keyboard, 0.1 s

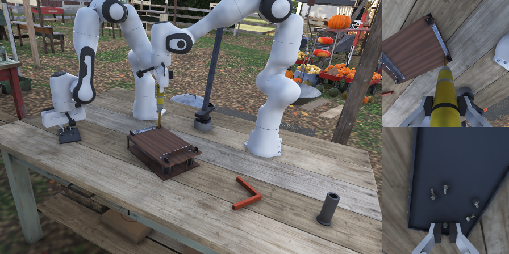R -587 631 1199, 0 100 0, -72 0 -69, 11. L -111 368 1160, 1 100 0, -26 1 97, 34. Camera 648, 3 43 90, 100 -8 0

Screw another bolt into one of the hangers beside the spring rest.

L> r1 x34
